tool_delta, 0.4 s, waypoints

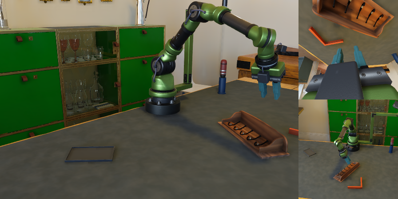R 422 268 958, 32 90 30, -73 3 68, 34. Camera 443, 0 29 96, 100 0 0

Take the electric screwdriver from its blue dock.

R458454490506548453508
